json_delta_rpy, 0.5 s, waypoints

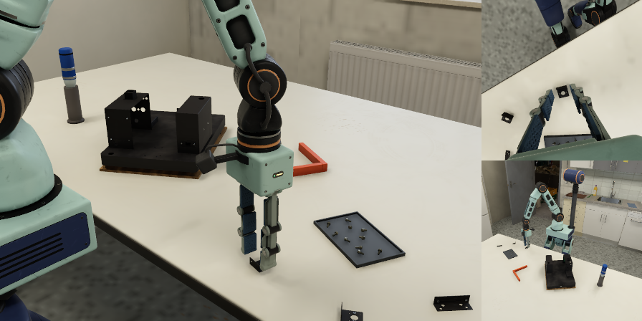R 317 -215 38, 1 0 -100, 23 97 0, 42. Base. Camera -203 -670 514, 66 62 -42, 69 -73 0

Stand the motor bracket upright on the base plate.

{"arm": {"position": {"x": 0.0, "y": 0.0, "z": -14.0}}, "base": {"forward": 0.0, "left": 0.1, "turn_left": 0.0}}
